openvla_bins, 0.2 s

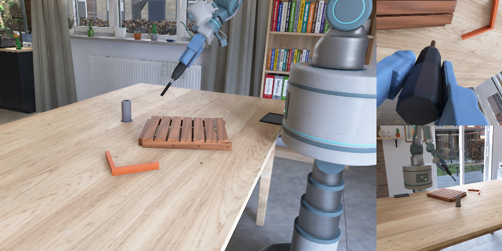R -13 -221 1069, -59 81 -2, -11 -10 -99, 29. Base. Camera 405, 3 -95 -32

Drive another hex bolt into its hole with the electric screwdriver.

143 131 124 146 122 110 0 128 128 128
